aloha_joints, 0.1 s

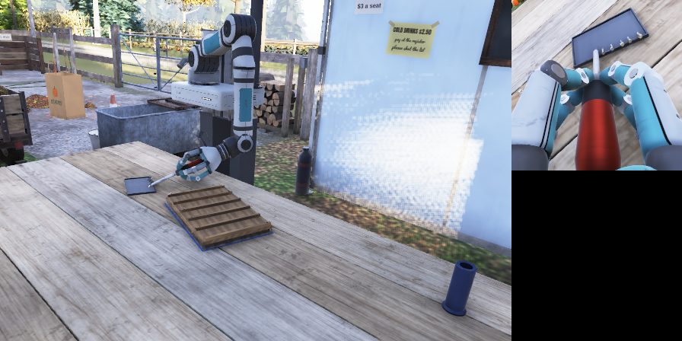R joints -70 63 115 -82 68 -14, 402 263 813, 83 -42 -37, -41 0 -91, 20, tips 0 -19 146, 18 -6 146, 10 14 145, -10 14 145, -17 -6 146. Torso joints 715. Base. Camera 1208 1269 1293, -73 -59 -34, -65 76 5
[-1.219, 1.092, 1.999, -1.436, 1.195, -0.241, 0.13, 0.000, -0.019, 0.146, 0.018, -0.006, 0.146, 0.010, 0.014, 0.145, -0.010, 0.014, 0.145, -0.017, -0.006, 0.146, 0.715, 0.000, 0.000, 0.000]

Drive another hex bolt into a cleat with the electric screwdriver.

[-1.229, 1.067, 2.014, -1.424, 1.180, -0.250, 0.03, 0.001, -0.001, 0.135, -0.009, 0.003, 0.126, -0.002, -0.003, 0.132, 0.006, -0.009, 0.125, 0.011, 0.001, 0.127, 0.715, 0.000, 0.000, 0.001]
